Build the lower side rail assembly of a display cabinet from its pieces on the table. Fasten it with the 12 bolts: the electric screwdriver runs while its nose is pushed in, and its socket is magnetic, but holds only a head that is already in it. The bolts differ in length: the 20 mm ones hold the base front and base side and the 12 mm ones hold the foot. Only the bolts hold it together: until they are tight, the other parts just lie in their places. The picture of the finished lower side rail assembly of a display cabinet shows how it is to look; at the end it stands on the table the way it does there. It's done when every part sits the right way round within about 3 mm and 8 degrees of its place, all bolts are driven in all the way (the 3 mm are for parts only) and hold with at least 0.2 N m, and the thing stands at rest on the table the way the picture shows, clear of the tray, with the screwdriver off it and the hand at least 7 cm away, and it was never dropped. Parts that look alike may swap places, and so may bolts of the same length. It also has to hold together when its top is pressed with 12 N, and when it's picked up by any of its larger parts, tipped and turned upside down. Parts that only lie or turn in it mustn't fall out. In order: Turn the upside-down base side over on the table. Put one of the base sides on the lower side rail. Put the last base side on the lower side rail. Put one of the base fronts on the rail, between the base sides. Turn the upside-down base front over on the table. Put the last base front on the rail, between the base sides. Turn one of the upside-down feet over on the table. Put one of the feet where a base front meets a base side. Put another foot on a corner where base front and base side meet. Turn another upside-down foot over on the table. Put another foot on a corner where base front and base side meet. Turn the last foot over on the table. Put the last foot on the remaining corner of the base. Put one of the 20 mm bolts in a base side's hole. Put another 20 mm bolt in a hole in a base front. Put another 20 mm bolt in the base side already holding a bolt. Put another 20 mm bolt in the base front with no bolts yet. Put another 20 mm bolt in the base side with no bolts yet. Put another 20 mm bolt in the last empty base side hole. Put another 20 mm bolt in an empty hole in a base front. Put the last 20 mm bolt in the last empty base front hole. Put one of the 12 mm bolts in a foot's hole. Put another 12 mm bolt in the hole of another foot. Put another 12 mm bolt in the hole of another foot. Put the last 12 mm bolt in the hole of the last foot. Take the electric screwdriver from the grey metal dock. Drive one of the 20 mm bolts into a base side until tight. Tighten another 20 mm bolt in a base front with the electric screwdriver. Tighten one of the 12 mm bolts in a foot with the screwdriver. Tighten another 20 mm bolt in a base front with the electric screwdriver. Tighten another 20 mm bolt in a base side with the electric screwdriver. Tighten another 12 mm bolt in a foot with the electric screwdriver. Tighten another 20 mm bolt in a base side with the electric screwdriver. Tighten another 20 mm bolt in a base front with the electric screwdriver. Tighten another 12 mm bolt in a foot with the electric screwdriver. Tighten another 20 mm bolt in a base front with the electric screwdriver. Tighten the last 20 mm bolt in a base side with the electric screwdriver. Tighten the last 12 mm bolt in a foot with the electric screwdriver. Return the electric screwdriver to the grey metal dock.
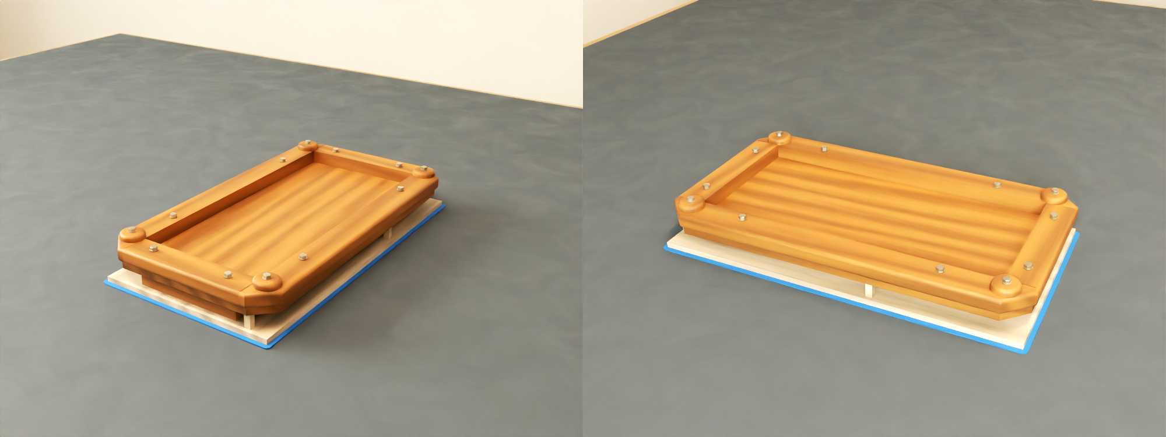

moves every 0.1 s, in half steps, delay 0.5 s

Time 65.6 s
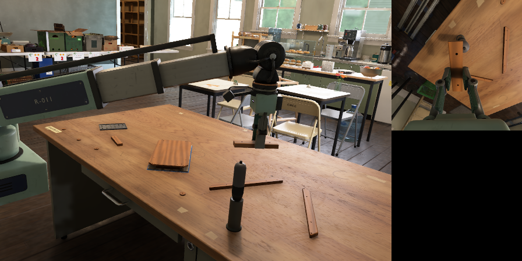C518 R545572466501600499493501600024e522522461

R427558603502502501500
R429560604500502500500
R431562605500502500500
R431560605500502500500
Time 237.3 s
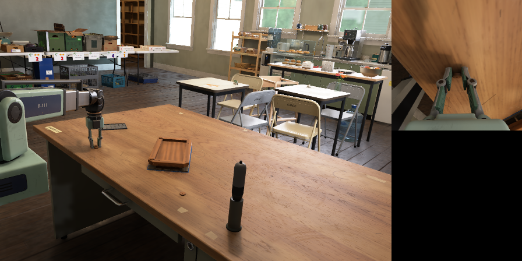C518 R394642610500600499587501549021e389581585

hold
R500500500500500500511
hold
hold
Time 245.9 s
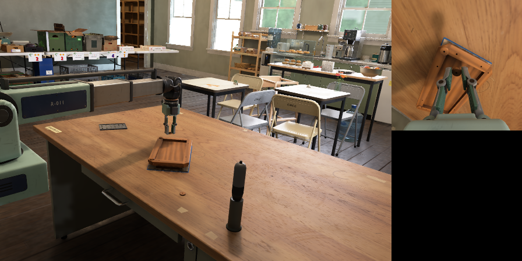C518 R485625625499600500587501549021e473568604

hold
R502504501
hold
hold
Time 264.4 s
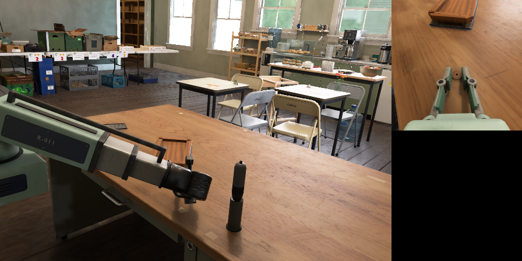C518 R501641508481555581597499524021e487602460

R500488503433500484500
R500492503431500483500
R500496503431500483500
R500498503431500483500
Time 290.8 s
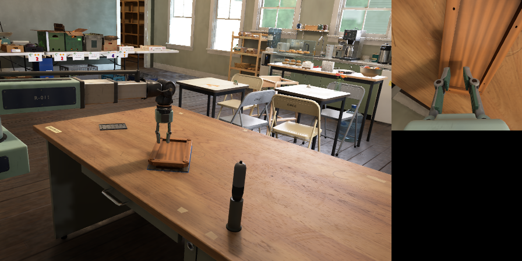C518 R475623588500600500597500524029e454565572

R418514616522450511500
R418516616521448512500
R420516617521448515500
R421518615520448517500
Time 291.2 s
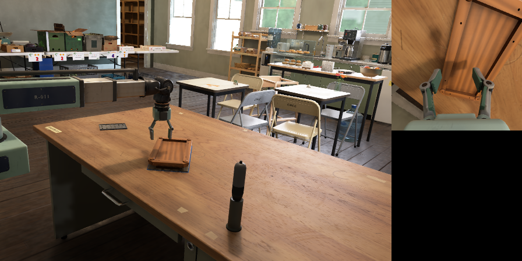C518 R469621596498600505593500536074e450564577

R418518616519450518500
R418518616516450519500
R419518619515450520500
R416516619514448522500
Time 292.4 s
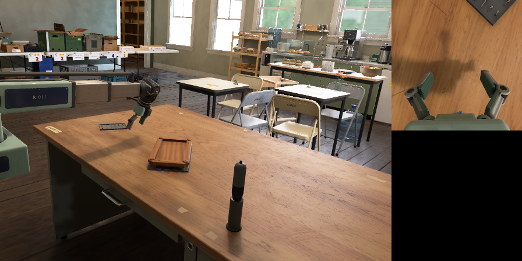C518 R429629653459590515534500594096e437576625

R422512607500452524500
R437510590499460519500
R451508566500470514500
R471506538499482509500
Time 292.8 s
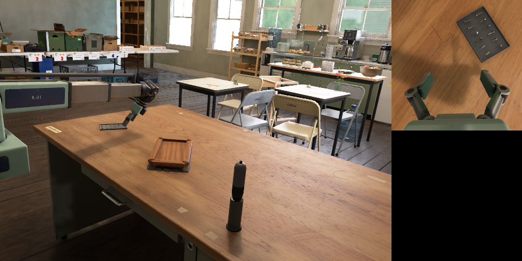C518 R415631671445583504507500600096e434582649

hold
hold
hold
hold
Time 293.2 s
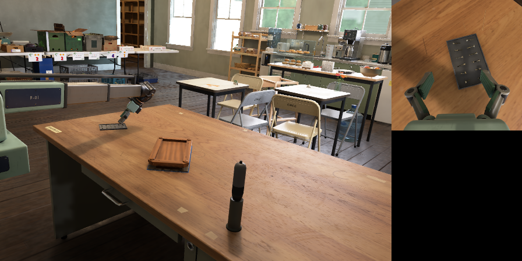C518 R403633687436576489482499598096e429587672

hold
hold
hold
hold
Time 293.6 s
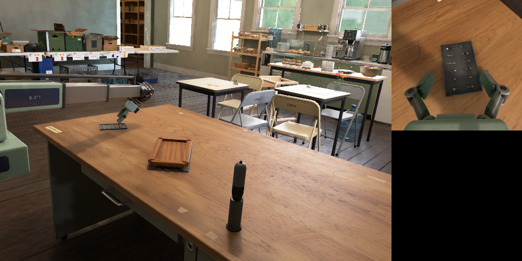C518 R400634691435574484476499597096e428589675

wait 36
R500500500500500500460
R497498500500502500460
R496498499500508503460
R491496496499524504500
R485496490500546507460
R479494485500568510460
R472492480502584514474
R471492479503594517500
R472494478506598516500
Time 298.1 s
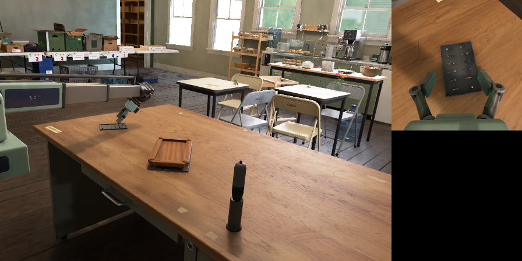C518 R400634691434574486478499598058e428589674

R472498478508600516500
R472502478511602515500
R473506476512602514500
R475510477514602512500
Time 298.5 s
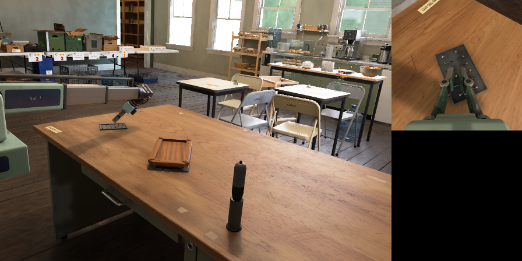C518 R397633689430570511514499599011e426590655

R477516477516596509500
R481520479515586506500
R484522481512568504500
R489522487509546501500
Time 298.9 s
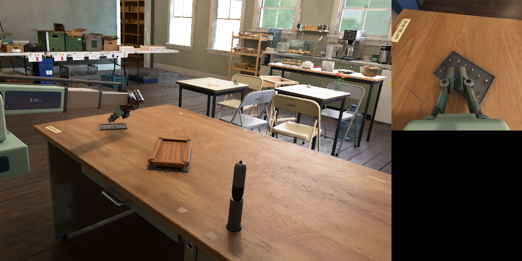C518 R392633684444562555569499572011e413593630

R495518494
hold
R498506499500504500500
hold
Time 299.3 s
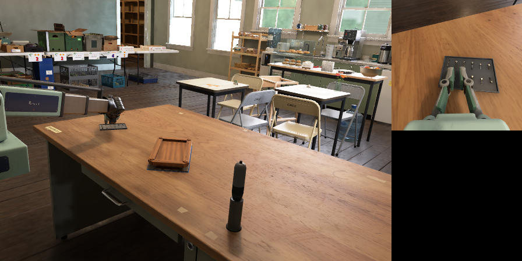C518 R389635681471555578593499536011e394598612

hold
R500500500
hold
hold
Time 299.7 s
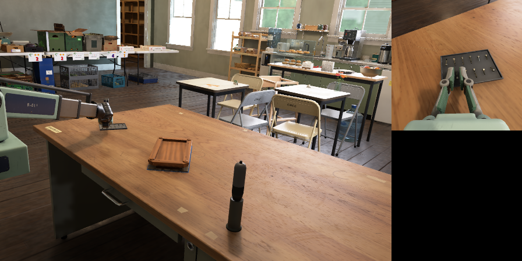C518 R389638680482553583598499522011e389601609

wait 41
R500502500
R500506500500498500500
R502512501500496500500
R502514501
R502514501
R500510500
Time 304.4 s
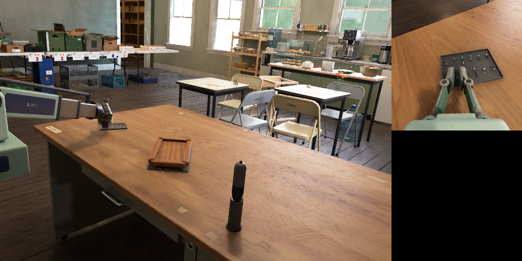C518 R388638680483553583598499521011e389601609

hold
R500502500500500500489
hold
hold
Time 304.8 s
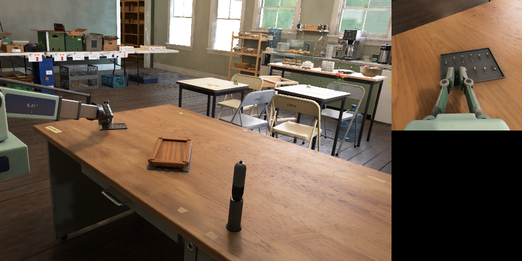C518 R389640680482553583597499523011e390603610

R501498498
hold
hold
R499502502
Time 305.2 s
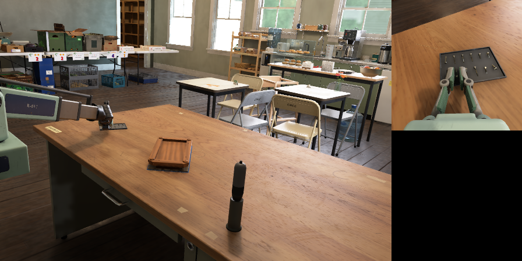C518 R389641680481553583597499523006e390603610

hold
hold
hold
R500502500
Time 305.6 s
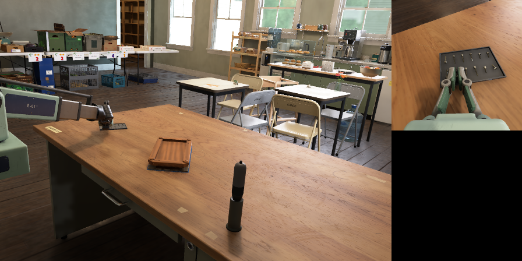C518 R389640679481553583597499523006e390603609

hold
hold
hold
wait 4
R500500500
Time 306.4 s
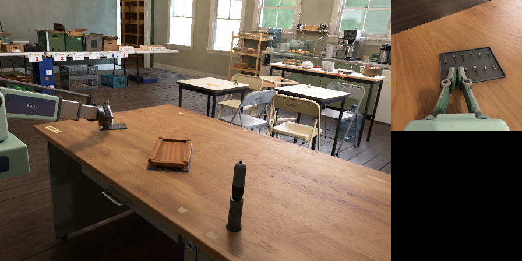C518 R389641680482553583597499523006e390603610

R500496500
R500492500
R501482498
R507476493498500499500
R521474478492500497500
R537474458485500497500
R558474436476500495500
R575472418470500494500
R586474406466500493500
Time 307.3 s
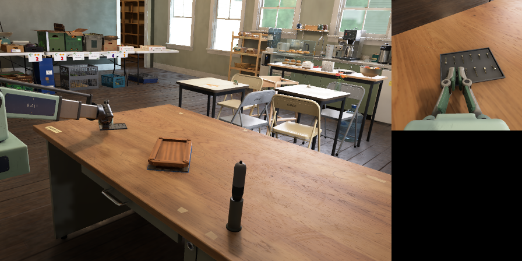C518 R389638679482554582597499523006e390601609

R590476400464500492500
R590478397461500492500
R589480394461500492500
R589480394461502492500
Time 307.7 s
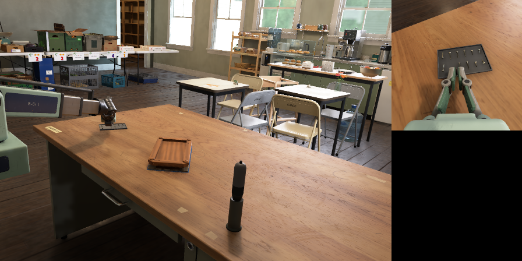C518 R398634669483564575597499523006e396593604

R589478394463502491500
R589478394463500491500
R592476394461500492500
R592476394461500492500
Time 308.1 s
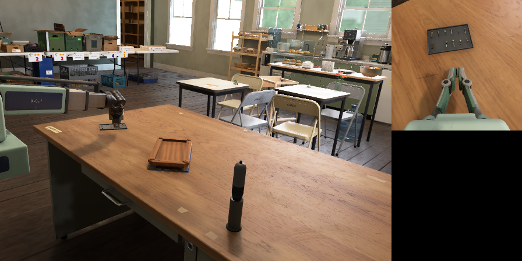C518 R413630653486578561597499523006e406583597

R594476395461500492500
R593478397461500492500
R593478397463500491500
R593478397463500491500
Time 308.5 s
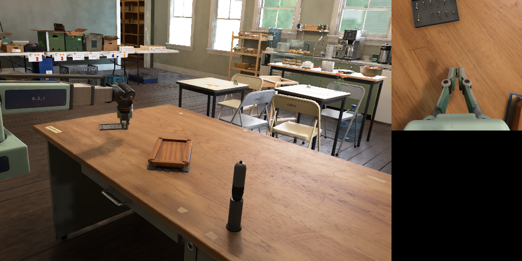C518 R425627638490588546597499523006e416574591

R593478397463500491500
R594480398461500492500
R596486399461498492500
R596492399461498492500
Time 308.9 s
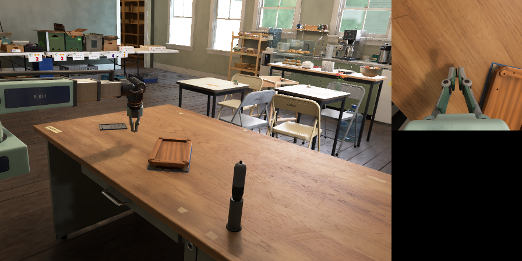C518 R440623621494596527597500523006e427567586

R597498397461500492500
R595506396461500492500
R597510394461500492500
R595516393461498492500
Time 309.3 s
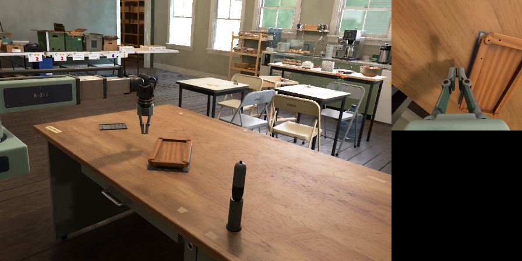C518 R455620605498600507597500523006e438563582

R594518395463498491500
R591520395463498491500
R585522401464500492500
R573526414470500494500
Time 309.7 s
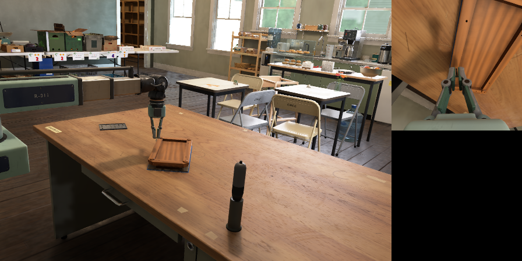C518 R470620588502599486597501522006e450564578

R556530434476500495500
R533530460
R517524480
R507514493
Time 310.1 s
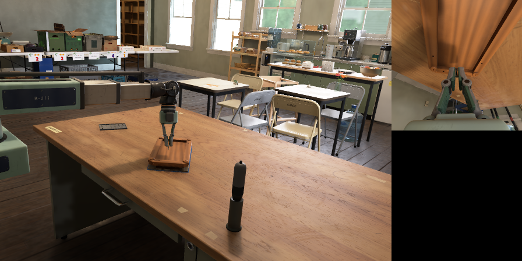C518 R485623571507594467597501523006e460568574

hold
hold
hold
hold
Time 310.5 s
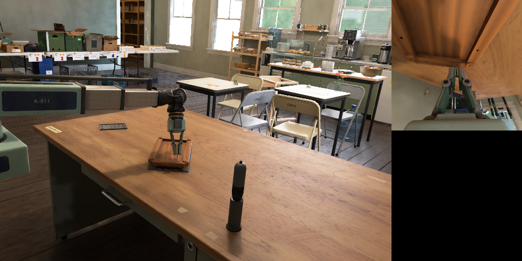C518 R492628563509590457597501522006e466574572

hold
hold
hold
hold
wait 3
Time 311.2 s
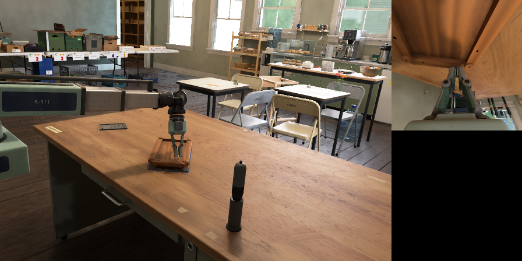C518 R493629563509590457597501522006e466575572

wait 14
R500502500498500499500
hold
R499504502500500497500
R496504502501500496500
R496506502502500494500
hold
R497506500
R500508500
R500512500
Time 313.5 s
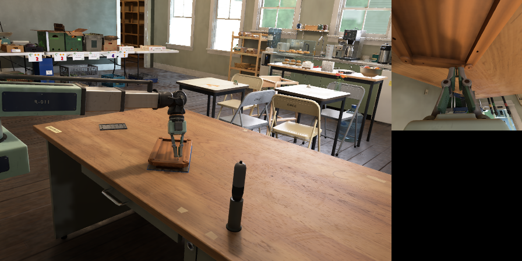C518 R492629563510590457597500522006e466576572

R500512500
R500512500
R500508500501500498515
R500506500501500498503
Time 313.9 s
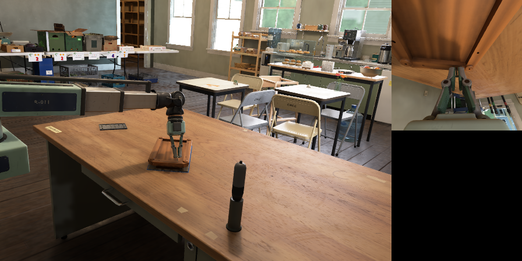C518 R492630563512590457597498522006e464576572

R500502500
hold
hold
hold
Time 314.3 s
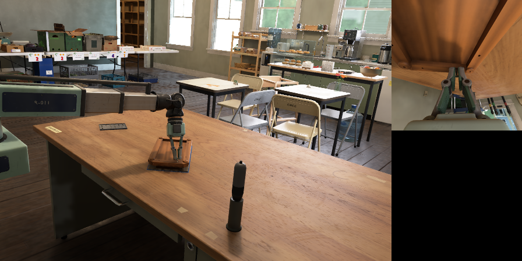C518 R492632563512590458597498522006e464578572

hold
hold
hold
hold
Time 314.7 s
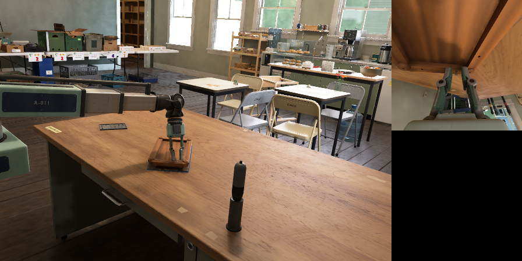C518 R492632563512590458597497522014e464578572

hold
hold
hold
hold
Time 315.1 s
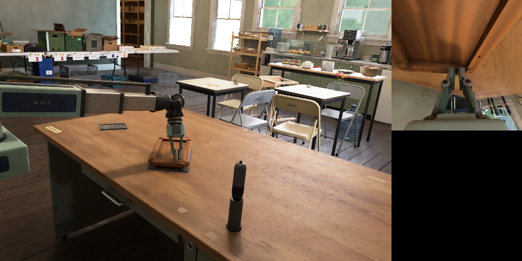C518 R492632563512590458597497522008e464578571

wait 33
R500500500500500500505
R500498500
R500492500
R499486502
R495480504
R483478517506500502500
R469480534512500504500
R445480557521500505500
R427480576527500507503
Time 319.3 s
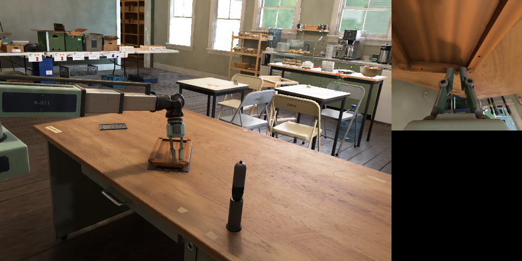C518 R492631563512590458597497522013e464577572

R416478588531500508503
R410476593533500509503
R408478599536500508503
R406478602536500508495
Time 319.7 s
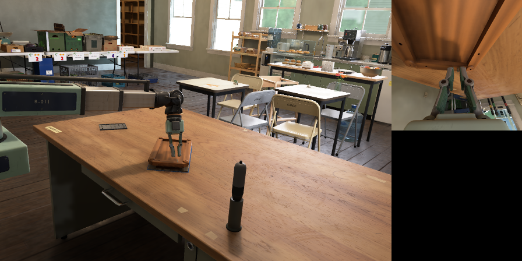C518 R489628566511592461597497522013e461573573

R403482606537500509500
R402488604537500509500
R403496603537502509500
R404504601537502509500
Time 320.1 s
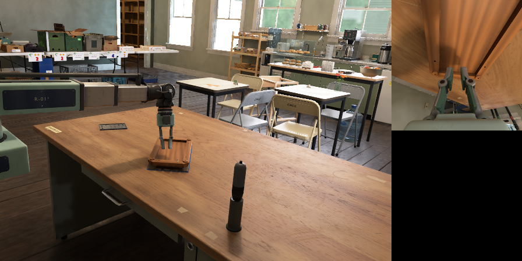C518 R476625580508597477598498522016e450568576

R405510600537502509500
R404516598537500509500
R404518598537500507500
R405520600537500507500
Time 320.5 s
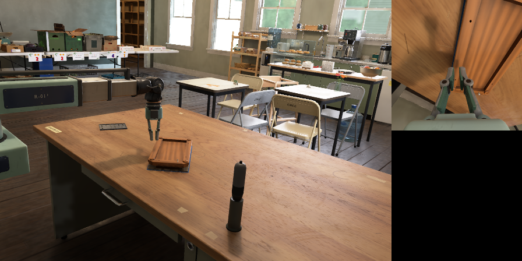C518 R460622596503600497598498522011e438564580

R404518601539502508500
R402518600537502509500
R404520598537502509500
R404524598536502508500
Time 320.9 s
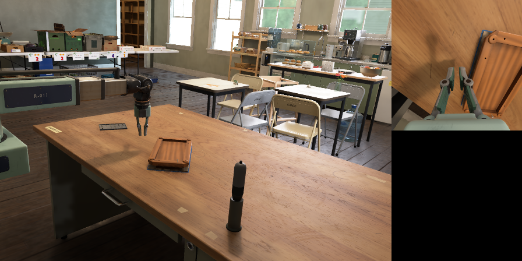C518 R445623612499599517598498521011e427567584

R407524601537500507500
R407524601537500507500
R408522602539502508500
R407520601539502508500
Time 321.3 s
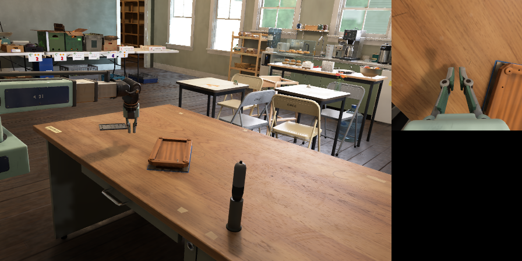C518 R429626628495593536598498519011e416572587

R407518601539502508500
R409518597537500507500
R411516599537502507500
R412518597537502507500
